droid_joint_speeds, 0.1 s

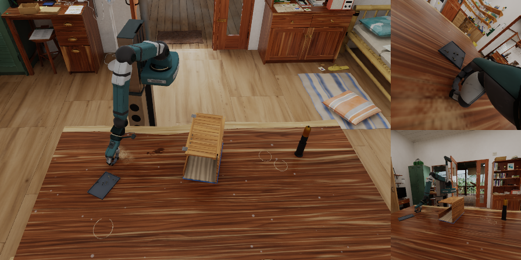R joints 107 62 102 -28 3, -93 -571 -3, -1 -13 -99, -33 -94 13, 0, tips 17 40 107, 19 52 109, 7 44 69. Torso joints 666. Base. Camera 490 -1580 1282, -10 72 -69, 99 14 1

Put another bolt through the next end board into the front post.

[0.00, -0.01, 0.01, 0.01, 0.00, 1.00, 0.000, 0.000, 0.000, 0.000, 0.000, 0.000, 0.000, 0.000, 0.000, 0.001, 0.000, 0.000, 0.00]
